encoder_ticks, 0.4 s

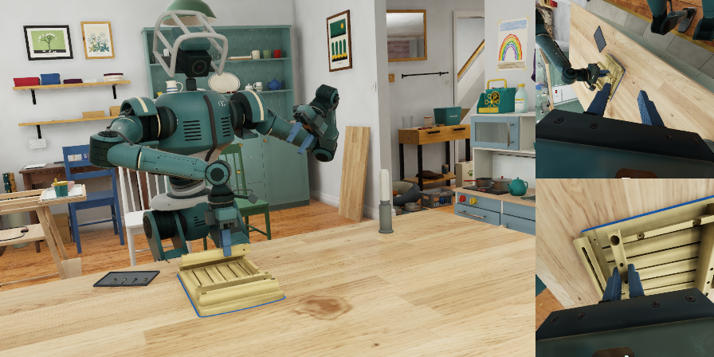R joints 80 38 -98 89 -98 76 -21, 494 -184 64, 0 0 -100, 96 -27 1, 13. L joints 39 48 -13 120 104 -98 57, 376 171 300, 0 -70 -71, 0 71 -70, 48. Torso joints 384. Base. Camera 1558 -782 447, -81 57 -16, 58 81 -8
2955,2477,931,3059,931,2908,1807,13,2492,2589,1905,3410,3237,935,2698,48,384,0,0,2048

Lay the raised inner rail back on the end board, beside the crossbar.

2950,2473,930,3054,932,2907,1806,0,2492,2589,1905,3410,3236,935,2698,48,384,0,0,2048
